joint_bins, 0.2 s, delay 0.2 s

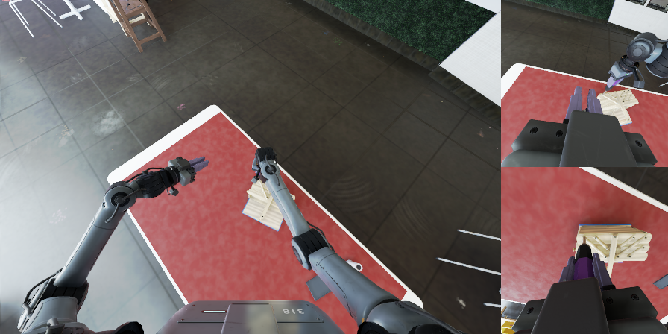R joints 18 -8 -22 68 12 -88 27, 503 -58 299, -1 1 -100, -28 -96 0, 31. L joints -4 45 -9 118 -43 -16 46, 481 190 504, 60 -60 -53, -71 -71 0, 13. Torso joints 778. Base. Head 0 69. Camera 216 0 1125, 36 0 -93, 0 -100 0

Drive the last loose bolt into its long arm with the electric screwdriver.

128 128 128 128 128 128 128 58 128 128 128 128 128 128 128 36 128 128 128 128 128 128
